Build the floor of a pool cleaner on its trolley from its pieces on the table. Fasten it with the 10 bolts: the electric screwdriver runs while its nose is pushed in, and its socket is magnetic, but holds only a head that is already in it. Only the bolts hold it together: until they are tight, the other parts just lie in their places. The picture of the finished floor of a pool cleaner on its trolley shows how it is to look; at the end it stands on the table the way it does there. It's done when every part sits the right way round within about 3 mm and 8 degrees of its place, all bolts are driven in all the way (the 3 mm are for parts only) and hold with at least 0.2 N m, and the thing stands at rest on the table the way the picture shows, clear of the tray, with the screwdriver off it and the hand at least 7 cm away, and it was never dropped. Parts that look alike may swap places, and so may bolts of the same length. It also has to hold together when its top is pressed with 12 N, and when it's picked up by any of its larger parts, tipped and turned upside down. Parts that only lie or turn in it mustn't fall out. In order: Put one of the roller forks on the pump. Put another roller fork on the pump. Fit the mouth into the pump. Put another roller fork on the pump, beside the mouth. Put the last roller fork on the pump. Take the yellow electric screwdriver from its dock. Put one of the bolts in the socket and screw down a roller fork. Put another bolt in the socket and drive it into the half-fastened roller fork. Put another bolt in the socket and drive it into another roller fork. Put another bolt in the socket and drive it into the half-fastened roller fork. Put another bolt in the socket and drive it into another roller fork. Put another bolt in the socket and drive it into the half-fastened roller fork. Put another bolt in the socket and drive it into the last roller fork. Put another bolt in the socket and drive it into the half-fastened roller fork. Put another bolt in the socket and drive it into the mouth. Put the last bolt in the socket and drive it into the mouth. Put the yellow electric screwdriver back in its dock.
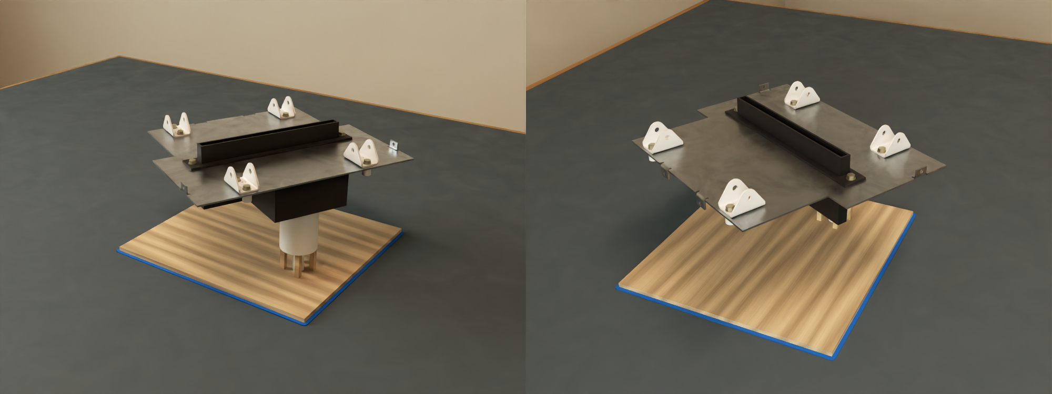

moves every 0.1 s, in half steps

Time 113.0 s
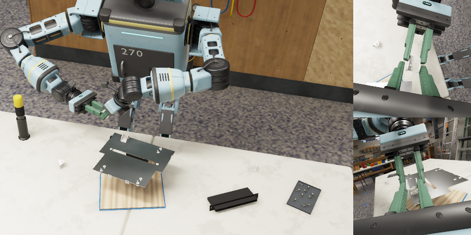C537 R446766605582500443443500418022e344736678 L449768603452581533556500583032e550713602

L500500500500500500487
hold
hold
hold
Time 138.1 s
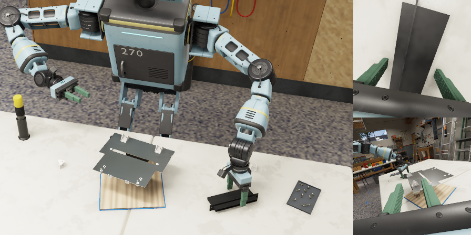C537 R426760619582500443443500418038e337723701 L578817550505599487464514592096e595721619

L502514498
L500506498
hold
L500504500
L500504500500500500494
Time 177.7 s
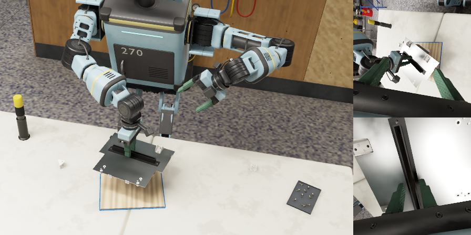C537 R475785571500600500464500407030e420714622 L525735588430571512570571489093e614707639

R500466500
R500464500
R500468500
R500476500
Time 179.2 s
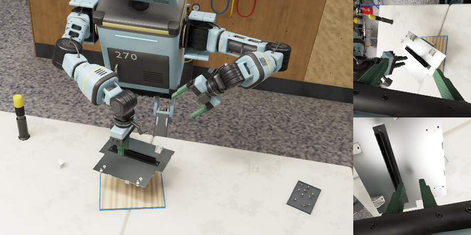C537 R468777558500600500464500407030e414709612 L518735576430571512570571489093e608707630

B535487500
B520493500
hold
hold
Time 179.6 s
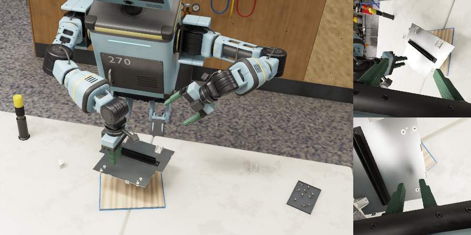C537 R464777550500600500464501407030e408709603 L514735568430571512570571489093e603707620

hold
hold
hold
hold
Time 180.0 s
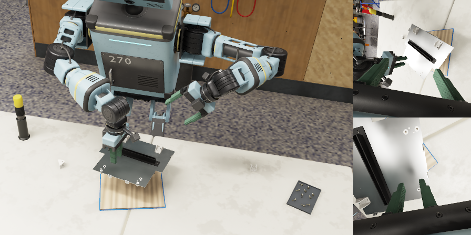C537 R464777551500600500464500407030e409709603 L514735569430571512570571489093e603707620

hold
hold
hold
hold
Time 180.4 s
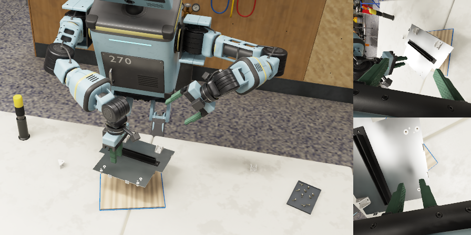C537 R464776551500600500464500407030e409709603 L515735569430571512570571489093e603707620

hold
hold
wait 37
L506504501504496497500
L515512505509488494494
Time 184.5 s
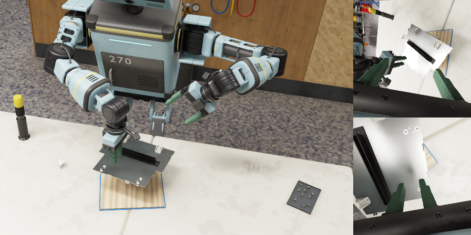C537 R464776551500600500464500407030e409709603 L515735569431571511571570492092e603707620

L526524510519478491500
L539534511528466485495
L553546515537454479500
L567556521542444476495
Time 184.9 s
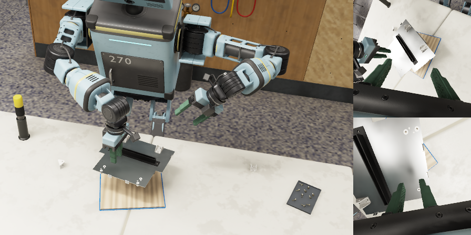C537 R464776551500600500464500407030e409709603 L525744572437577510576558529076e607708626

L573560523544438474500
L573558522542438474495
L571558524540436475500
L573562523538432475495
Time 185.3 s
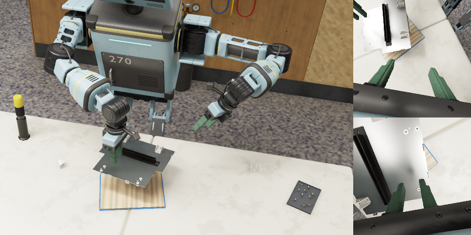C537 R464776551500600500464500407030e409709603 L539755577447585508562532572071e611712636

L575564523536430475500
L573564522534428476495
L570560518530428474500
L571556520528430477495
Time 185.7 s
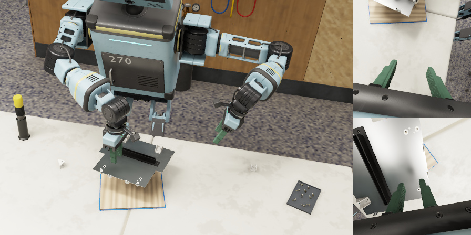C537 R464776551500600500464500407030e409709603 L557770582462592506511499599056e615714645

L571556522524428477500
L571558524522424476494
L571558522520422476500e506512535
L572558518517422479495
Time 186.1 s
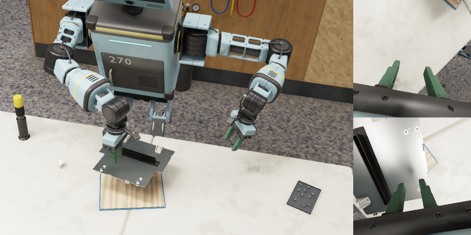C537 R464777552500600500464500407030e408709603 L573783587475597504454485588045e616716653

L572558516515422479500
L570554516511424480495
L571558520509424480500e502506524
Re505498503 L575558521506422479496
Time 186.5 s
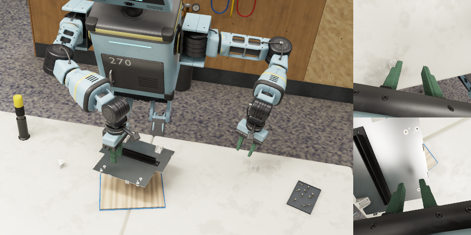C537 R464777552500600500464500407030e408710603 L588796591489599502412490546036e617717659

L569552520503428481500e502506520
Re503492504 L558542516499438484500
L542538519502454487500e500512512
Re503488504 L527514505499472492500
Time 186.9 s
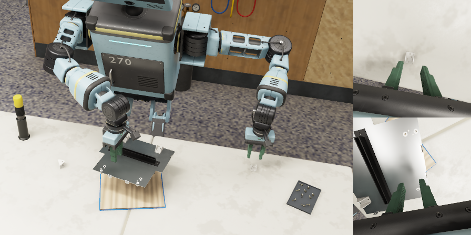C537 R464776551500600500464500407030e408708603 L600805594500600500400500506036e617717662

L514516508501486496500e501508504
Re503490504 L504498497498494498500
Le500508502
hold
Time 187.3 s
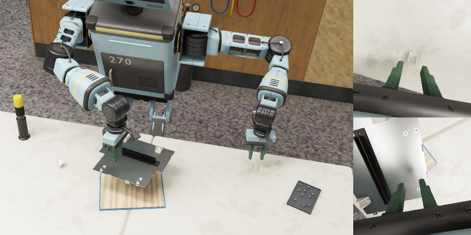C537 R464776551500600500464500407030e408708603 L601806595501600500400501502036e617717662

hold
hold
hold
L500502500
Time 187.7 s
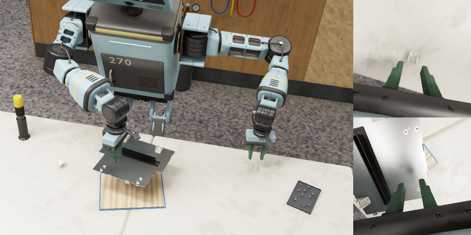C537 R464776551500600500464500407030e408709603 L601805594501600500400501502036e617718662

hold
hold
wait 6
L500508500
L500520500
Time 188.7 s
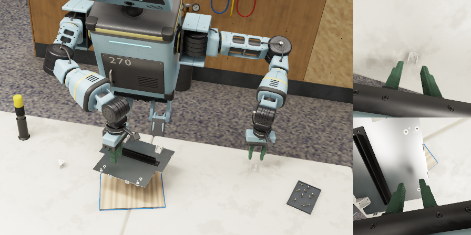C537 R464776551500600500464500407030e408709603 L601806594501600500400501502036e617718662

L498538500
L498552500500500502500
L500548500
L500536498
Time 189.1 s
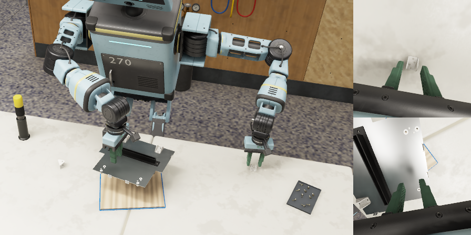C537 R464777551500600500464500407030e408709603 L600816594500600500400500502036e617718657

L500522498
L500512500
hold
hold
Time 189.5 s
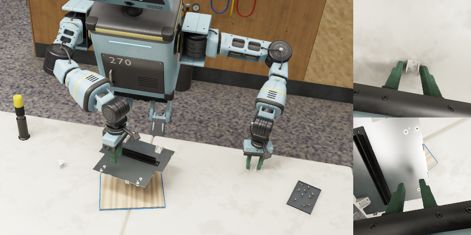C537 R464776551500600500464500407030e408709603 L600819594500600500400500502036e617719655

L500500500500500500495
hold
L500500500500500500488
hold
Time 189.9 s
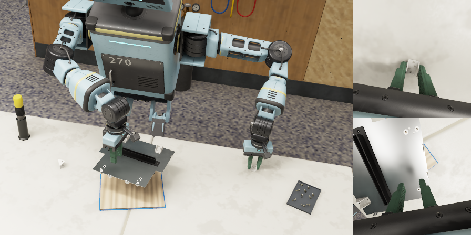C537 R464776551500600500464500407030e408709603 L600819594500600500400500502023e617719655

L500500500500500500491
hold
hold
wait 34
R496500501 L500498500
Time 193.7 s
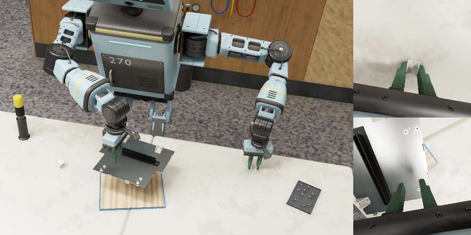C537 R464776552500600500464500407030e408709603 L600819594500600500400500502022e617719655

R488498502 L500492500
R474494505 L496484499
R457490508 L485472495
R441486511 L471462487500502500500
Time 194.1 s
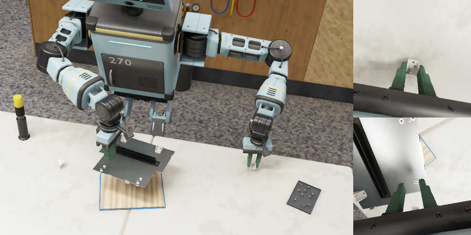C537 R457775553500600500464500407030e402708603 L598814593500600500400500502022e617718656

R427484511 L451458476500504500500
R419484510 L435456467500506500500
R417486513 L428454462500508500500
R421488514 L427456464502508500500
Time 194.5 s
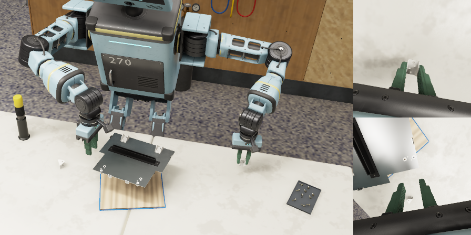C537 R440772555500600500464500407030e386705607 L584804586500600499400500507022e616718651

R433490512 L427460468502506500500
R449492509 L427460468500506500500
R468496506 L427456464500506500500
R484498503 L422452463500508500500
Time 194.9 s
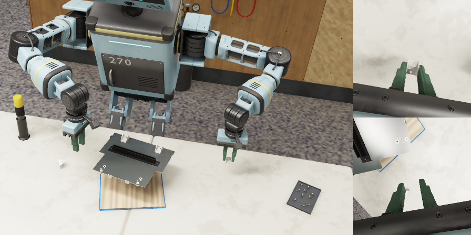C537 R430770557500600500464500407030e376704611 L568795579501600500401501512022e613718640

L420452461500508502500e474486432
R498500500 L418454462500506502500
L420454461500506500500
L421456465500508500500
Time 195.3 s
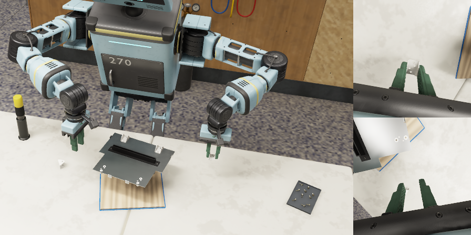C537 R430770557500600500464500407030e375704611 L550785571500600500401500517022e606715625

L420456463500508500500
L423456465500508500500
L425456465500506500500
L423458465500506502500e445476443
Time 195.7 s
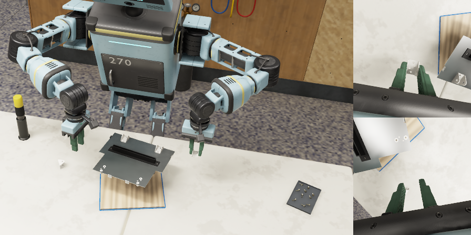C537 R430770557500600500464500407030e375704611 L534775563500600500403500522022e596712611

L421464467500508500500
L421470465498508500500
L425488465500506500500
L426500462500506500500
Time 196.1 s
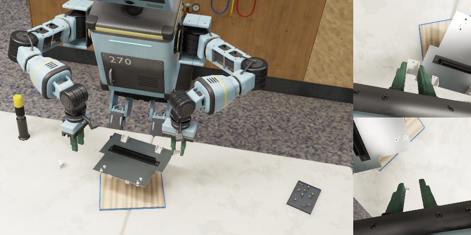C537 R430770557500600500464500407030e376703611 L519770556500600500404500527022e582708599

L420516463500508500500
L416524462500508502500e421506455
L416528460498506502500
L422528461498506500500
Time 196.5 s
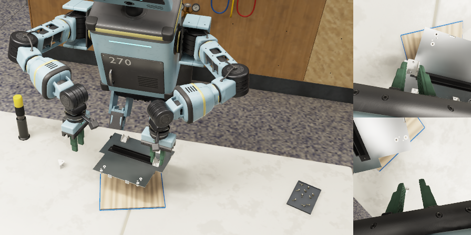C537 R430770557500600500464500407030e375704611 L499776547500600501405500533022e565710589

L433526465498506500500
L446522471498504500500
L464514480498504500500
L478508490
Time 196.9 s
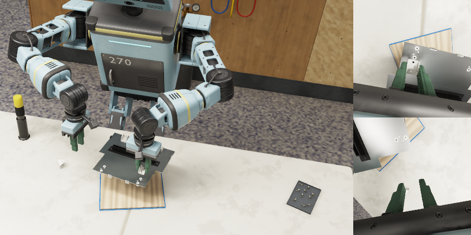C537 R430770557500600500464500407030e375703611 L488780541500600500407500536022e552713585

hold
hold
hold
hold
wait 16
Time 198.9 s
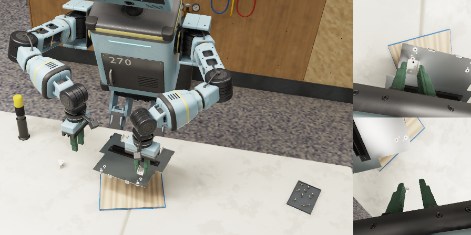C537 R430770557500600500464500407030e375703611 L488780541500600500407500536022e551714584

L499504494
L496510489
L493520483
L490524479500500498500
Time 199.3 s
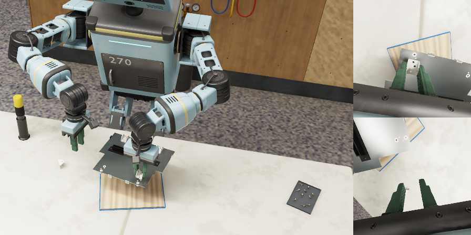C537 R430770557500600500464500407030e375703611 L487782539500600500407500536022e548715584

L493520483
L496514491
L500512498
L500510500
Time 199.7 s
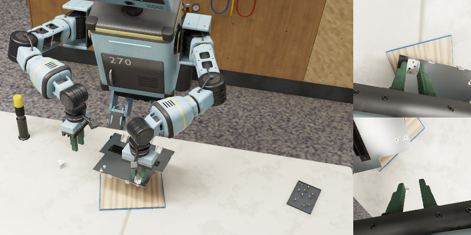C537 R430770557500600500464500407030e375703611 L486786537501600500407501536022e545717583

L500508500
L500508500
L500506500
L500508500
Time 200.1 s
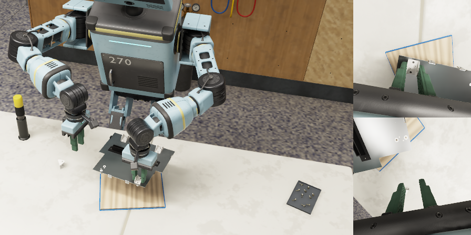C537 R430770558500600500464500407030e375703611 L486787537501600500407501536022e545718583

hold
hold
hold
hold
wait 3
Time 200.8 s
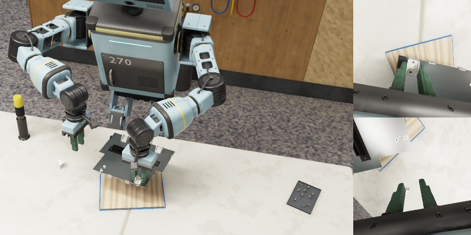C537 R430770558500600500464500407030e375704611 L486787537501600500407501536022e545718583

hold
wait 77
L500506498500500500516
hold
hold
